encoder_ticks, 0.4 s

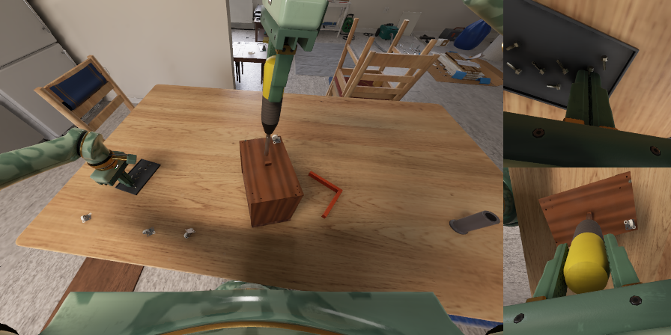R joints 118 19 -77 92 -115 129 -65, 440 -36 410, -1 9 -100, 99 13 0, 37. L joints 73 64 -89 79 -119 78 -104, 482 463 15, -1 -1 -100, -99 13 0, 1. Torso joints 296. Base. Head 0 54. Camera 156 0 562, 59 0 -81, 0 -100 0
3393,2264,1167,3099,743,3513,1312,37,2878,2775,1037,2943,695,2937,867,1,296,0,0,2048,2048,2662

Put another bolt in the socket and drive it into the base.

3395,2264,1168,3099,743,3514,1311,0,2879,2774,1037,2942,695,2939,867,4,297,0,0,2048,2048,2660
